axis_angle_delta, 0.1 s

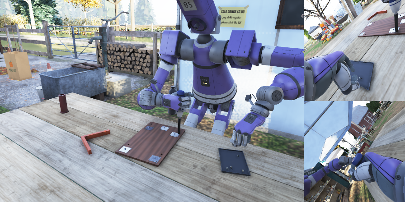R 358 75 183, -74 67 3, 67 74 2, 0, tips 35 64 103, 20 38 68, 5 37 67, -9 33 62. L 419 307 51, 0 0 -100, -92 40 0, 5, tips 18 -33 106, 18 -61 108, 7 -43 74, -10 -40 66. Base. Camera 1186 430 498, -77 -54 -35, -58 82 0

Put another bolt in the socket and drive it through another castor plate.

right position: 0.1 0.0 -0.5; rotation: 0.31 0.95 -0.01 0.9; thumb: 0.0 0.2 -0.1; index: 0.1 0.7 -0.9; middle: -0.1 0.7 -0.9; ring: -0.2 1.0 -0.8
left position: 0.1 0.0 0.0; gripper: 0.5; thumb: 0.0 0.0 0.1; index: 0.0 0.0 0.0; middle: 0.0 0.0 0.0; ring: 0.0 0.0 0.0
base: 0.0 0.0 0.0
